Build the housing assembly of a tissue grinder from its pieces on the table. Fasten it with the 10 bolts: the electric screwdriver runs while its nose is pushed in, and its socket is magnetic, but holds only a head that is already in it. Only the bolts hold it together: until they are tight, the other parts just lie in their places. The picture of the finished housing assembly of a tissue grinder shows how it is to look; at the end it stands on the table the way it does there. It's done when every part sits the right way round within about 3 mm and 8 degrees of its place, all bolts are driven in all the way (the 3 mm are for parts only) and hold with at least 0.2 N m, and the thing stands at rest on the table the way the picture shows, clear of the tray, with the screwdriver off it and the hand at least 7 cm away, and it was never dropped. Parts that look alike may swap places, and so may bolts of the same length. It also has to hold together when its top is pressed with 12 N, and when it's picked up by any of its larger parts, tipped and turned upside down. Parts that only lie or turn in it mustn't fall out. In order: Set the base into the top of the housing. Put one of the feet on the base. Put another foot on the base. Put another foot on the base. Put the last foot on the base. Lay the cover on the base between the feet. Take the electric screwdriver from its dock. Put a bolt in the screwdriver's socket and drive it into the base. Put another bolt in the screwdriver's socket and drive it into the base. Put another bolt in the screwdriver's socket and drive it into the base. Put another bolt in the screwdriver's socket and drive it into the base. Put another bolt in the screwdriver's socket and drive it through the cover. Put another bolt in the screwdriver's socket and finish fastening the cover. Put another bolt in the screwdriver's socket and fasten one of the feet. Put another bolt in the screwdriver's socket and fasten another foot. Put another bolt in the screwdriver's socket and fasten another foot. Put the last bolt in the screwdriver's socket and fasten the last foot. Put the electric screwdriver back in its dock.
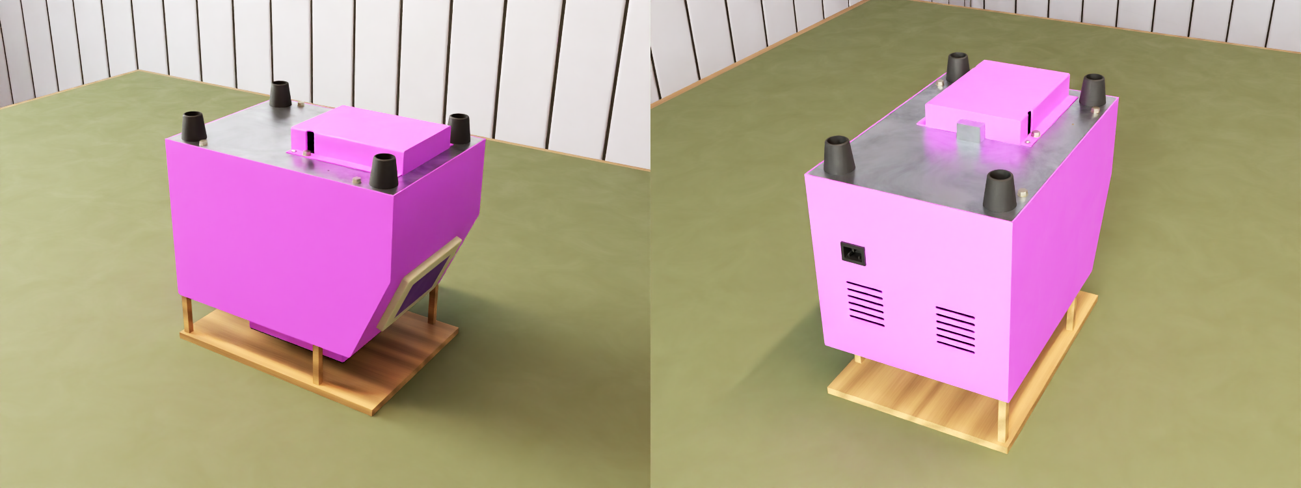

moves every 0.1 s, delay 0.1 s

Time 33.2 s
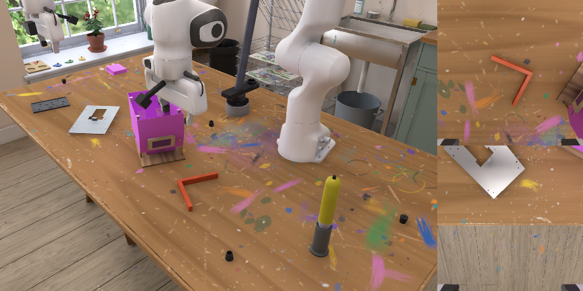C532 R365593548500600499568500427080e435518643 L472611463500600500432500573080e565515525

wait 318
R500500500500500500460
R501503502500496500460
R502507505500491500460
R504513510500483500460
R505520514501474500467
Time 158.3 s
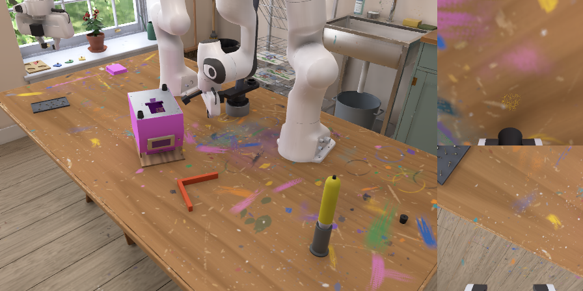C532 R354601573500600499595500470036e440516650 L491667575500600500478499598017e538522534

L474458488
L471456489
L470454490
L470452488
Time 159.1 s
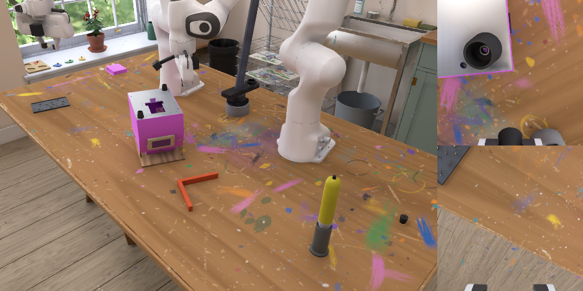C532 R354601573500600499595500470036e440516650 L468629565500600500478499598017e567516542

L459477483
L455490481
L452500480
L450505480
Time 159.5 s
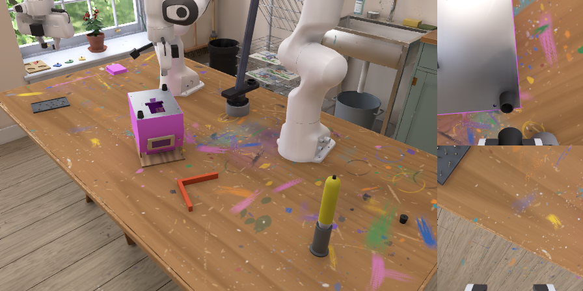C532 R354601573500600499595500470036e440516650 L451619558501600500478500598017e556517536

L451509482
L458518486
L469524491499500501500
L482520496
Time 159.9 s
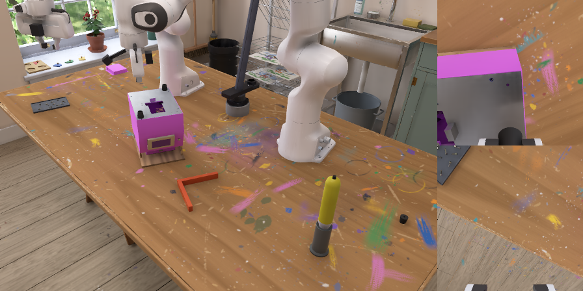C532 R354601573500600499595500470036e440516650 L431623551501600500478500597017e536523524

L492511499500500501500
L498504500
L500502501
hold
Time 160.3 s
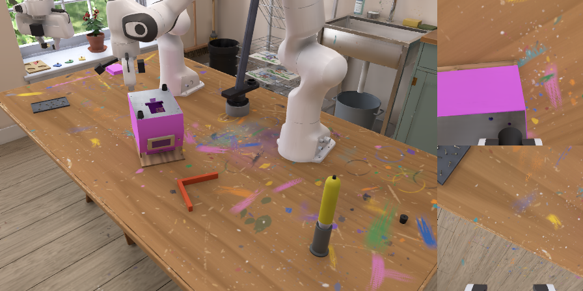C532 R354601573500600499595500470036e440516650 L426628549501600500477500597017e530526521

hold
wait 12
L500501500
L501503499
L501506499
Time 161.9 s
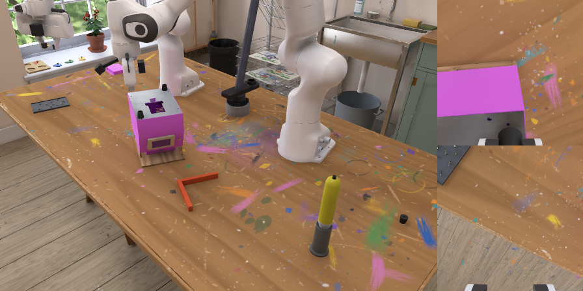C532 R354601573500600499595500470036e440516650 L426629550501600500477500597017e530526521

L501508499
L501508500
L500505500
L500503500
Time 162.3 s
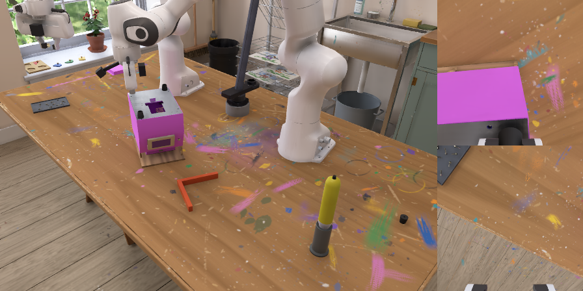C532 R354601573500600499595500470036e440516650 L426632549501600500477500597017e529527521

hold
hold
hold
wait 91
L500500500500500500515
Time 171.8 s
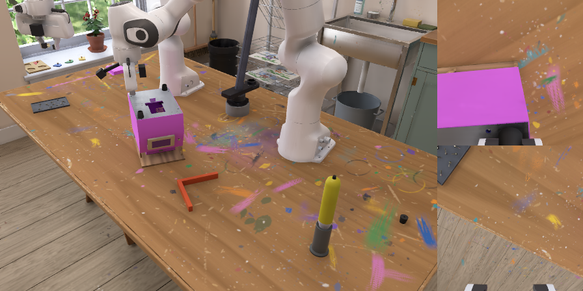C532 R354601573500600499595500470036e440516650 L426632549501600500477500597017e528527521

L500500500500500500513
hold
hold
hold
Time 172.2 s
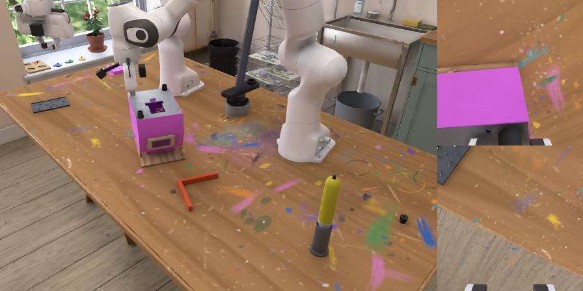C532 R354601573500600499595500470036e440516650 L426632549501600500477500597030e528527521

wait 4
L500496500
L501491500
L501482500
L500474501500500500512
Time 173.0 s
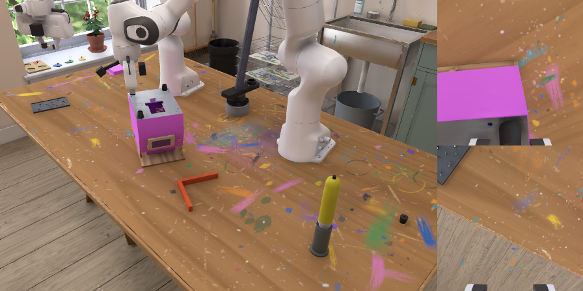C532 R354601573500600499595500470036e440516650 L426630549501600500478500597030e529527521

L503471499
L509475496
L519480489
L529484483
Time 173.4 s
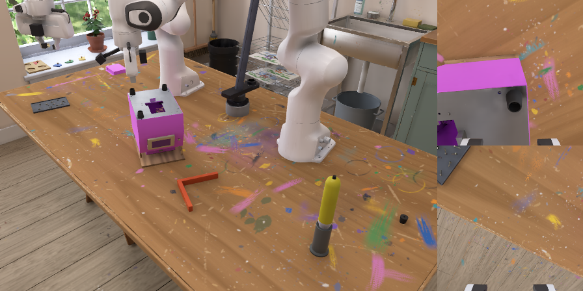C532 R354601573500600499595500470036e440516650 L429619548500600500477500597042e536523524

L537485477
L542484475
L544484472
L543486469
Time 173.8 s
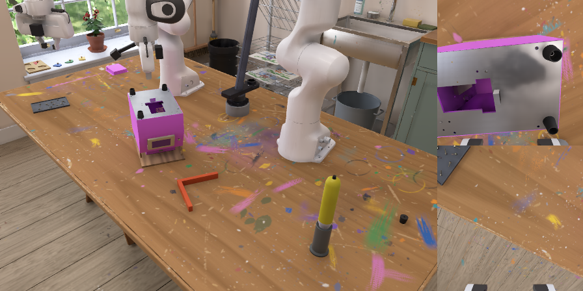C532 R354601573500600499595500470036e440516650 L445612538500600500478500597042e554517532

L541490463
L538493457
L534496453
L530498453
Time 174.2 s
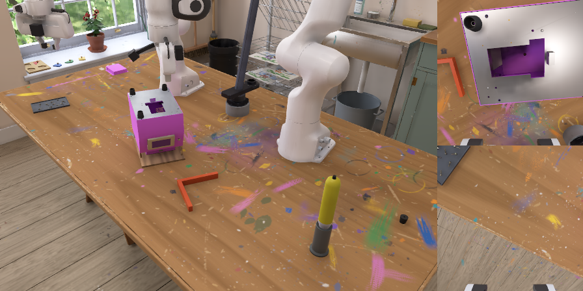C532 R354601573500600499595500470036e440516650 L462608521500600500478500597042e572516542

L528500453
L527501452
L528502451
L529502452
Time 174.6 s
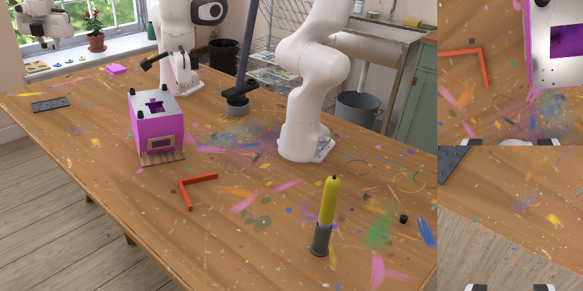C532 R354601573500600499595500470036e440516650 L473608501500600500478500597042e578517544

L529502453
L529501453
L529500452
L529499452
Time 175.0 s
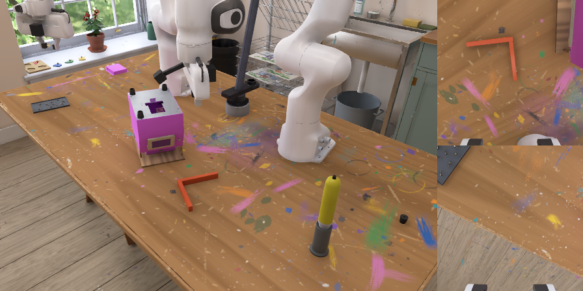C532 R354601573500600499595500470036e440516650 L486608481500600501478499597042e580517543

L530499453
L532499455
L536500458
L541501461
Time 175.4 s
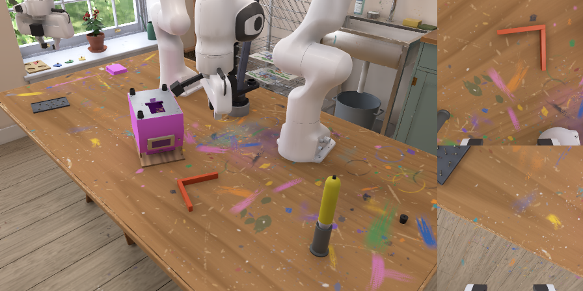C532 R354601573500600499595500470036e440516650 L499608461500600501478499597042e580516541

L544501465
L546501469
L548500470
L549500469
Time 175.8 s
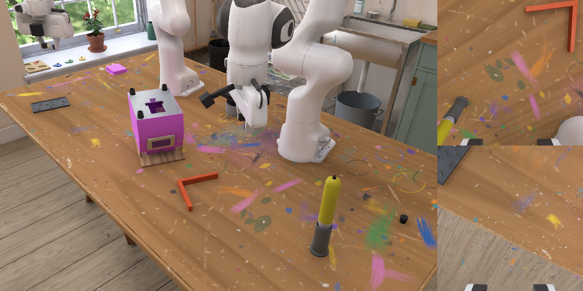C532 R354601573500600499595500470036e440516650 L517608447500600500478499598042e581516540

L550500472
L551500478
L553499485
L554500490
